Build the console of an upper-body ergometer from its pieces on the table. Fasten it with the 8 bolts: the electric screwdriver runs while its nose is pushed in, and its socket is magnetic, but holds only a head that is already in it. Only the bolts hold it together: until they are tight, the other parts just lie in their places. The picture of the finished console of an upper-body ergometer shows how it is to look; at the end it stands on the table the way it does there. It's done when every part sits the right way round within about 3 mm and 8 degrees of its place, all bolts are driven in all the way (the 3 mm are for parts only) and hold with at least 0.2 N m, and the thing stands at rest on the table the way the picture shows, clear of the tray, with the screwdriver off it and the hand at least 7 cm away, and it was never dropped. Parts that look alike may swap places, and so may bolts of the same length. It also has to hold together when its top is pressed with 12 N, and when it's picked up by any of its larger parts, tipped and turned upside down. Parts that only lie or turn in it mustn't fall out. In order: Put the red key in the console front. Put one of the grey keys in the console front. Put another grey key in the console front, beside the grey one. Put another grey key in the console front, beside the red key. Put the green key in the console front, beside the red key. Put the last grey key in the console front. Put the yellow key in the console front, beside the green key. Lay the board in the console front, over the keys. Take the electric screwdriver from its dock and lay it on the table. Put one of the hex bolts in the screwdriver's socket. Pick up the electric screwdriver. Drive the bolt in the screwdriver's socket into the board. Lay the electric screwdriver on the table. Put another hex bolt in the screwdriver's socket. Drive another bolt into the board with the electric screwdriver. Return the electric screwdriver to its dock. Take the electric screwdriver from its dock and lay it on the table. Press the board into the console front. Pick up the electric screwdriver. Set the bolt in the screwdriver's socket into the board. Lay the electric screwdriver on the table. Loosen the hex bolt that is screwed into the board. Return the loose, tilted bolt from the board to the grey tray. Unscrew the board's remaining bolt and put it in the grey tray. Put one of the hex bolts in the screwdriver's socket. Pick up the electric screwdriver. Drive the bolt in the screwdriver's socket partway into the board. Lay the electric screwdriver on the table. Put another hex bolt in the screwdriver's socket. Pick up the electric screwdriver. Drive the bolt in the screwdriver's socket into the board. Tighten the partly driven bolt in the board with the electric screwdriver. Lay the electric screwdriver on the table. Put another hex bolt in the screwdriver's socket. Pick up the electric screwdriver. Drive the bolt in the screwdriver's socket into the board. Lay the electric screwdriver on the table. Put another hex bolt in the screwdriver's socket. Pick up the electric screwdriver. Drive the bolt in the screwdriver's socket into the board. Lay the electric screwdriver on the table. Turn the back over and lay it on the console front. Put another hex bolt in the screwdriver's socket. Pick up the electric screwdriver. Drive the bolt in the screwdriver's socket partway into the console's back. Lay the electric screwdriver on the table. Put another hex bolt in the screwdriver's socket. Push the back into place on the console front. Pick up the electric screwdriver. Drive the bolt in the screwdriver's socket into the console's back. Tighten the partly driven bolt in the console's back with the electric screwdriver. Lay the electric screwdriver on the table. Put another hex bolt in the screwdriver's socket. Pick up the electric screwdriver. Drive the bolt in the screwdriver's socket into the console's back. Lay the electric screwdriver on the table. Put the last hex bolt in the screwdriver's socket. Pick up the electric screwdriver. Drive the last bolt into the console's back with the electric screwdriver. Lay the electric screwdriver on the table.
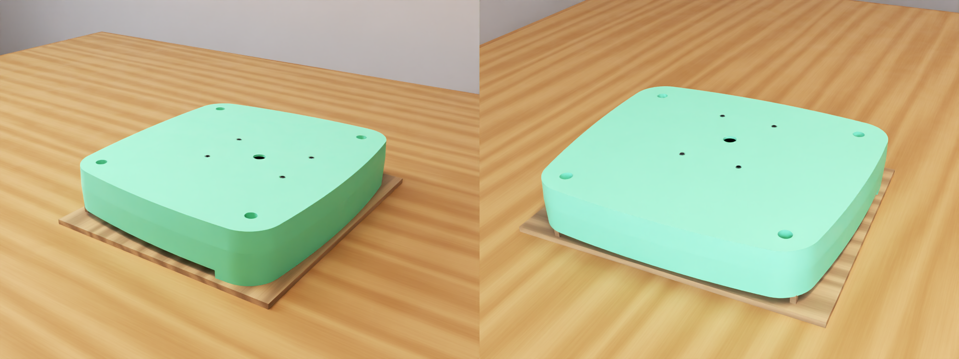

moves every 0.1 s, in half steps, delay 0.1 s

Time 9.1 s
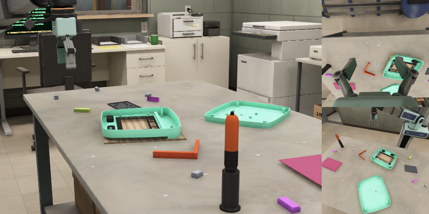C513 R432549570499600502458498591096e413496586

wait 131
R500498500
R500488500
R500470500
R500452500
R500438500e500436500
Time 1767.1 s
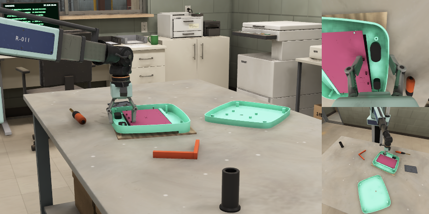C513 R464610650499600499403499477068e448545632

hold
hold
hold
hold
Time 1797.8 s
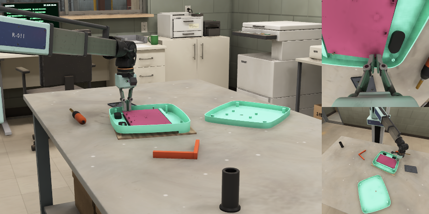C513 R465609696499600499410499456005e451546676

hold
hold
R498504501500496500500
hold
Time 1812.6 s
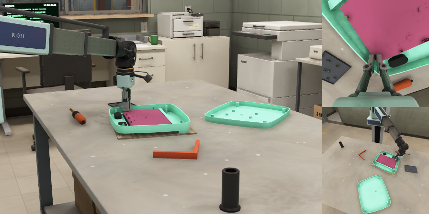C513 R465609697501600499478499402005e451546676

R499504496
R499500498
R500498500500520500500
R500498500500558500500
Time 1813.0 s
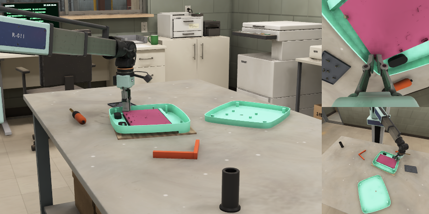C513 R465609697501600498477499403008e451546676

R500498500500592500500
R501500502502610499500
R500500500502614499500
R500500500502616499500
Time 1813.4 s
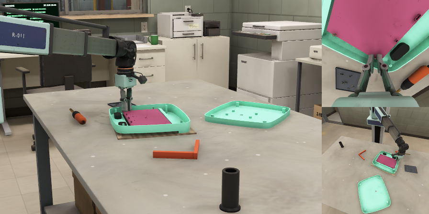C513 R465609696500600498432499427008e451546676

R500500500502616499500
R500500500502616499500
R500500500502616499500
R500500500502616499500
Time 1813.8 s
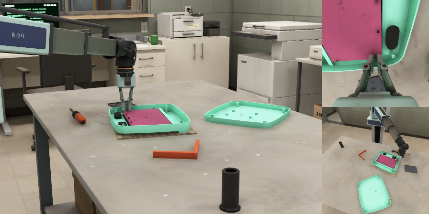C513 R465609695499600499401499488008e451546676

R500500500502618499500
R500500500502618499500
R500500500502596499500
R500502500500558500500
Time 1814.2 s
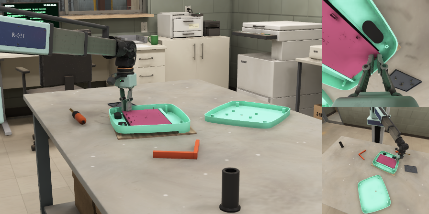C513 R464609695498600500416499554008e451546676

hold
hold
R500502500500500500492
hold
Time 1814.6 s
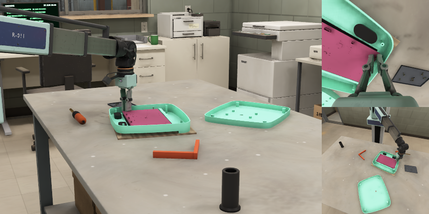C513 R464609695498600500427499568008e451546676

R500502500500500500500
R502502499
hold
hold
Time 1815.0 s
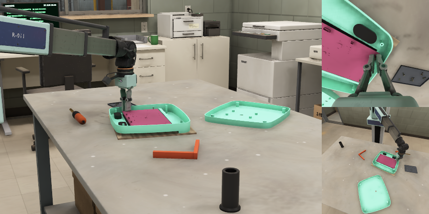C513 R463609695498600500427498568005e451546676

hold
hold
R502502499500482500500
R502502499500450500500
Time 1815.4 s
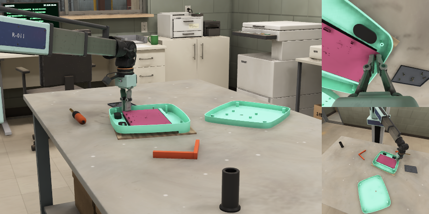C513 R463609695498600500426498568005e451546676

R502502499500422500500
R502502499498406501500
R502502499498400501500
R502502499498400501500
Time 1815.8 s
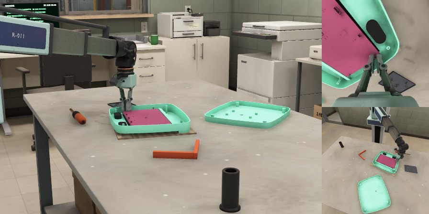C513 R464609695498600500405498530005e451546676

R502502499498398501500
R500502500497400499500
R500502500497400499500
R500502500498400501500
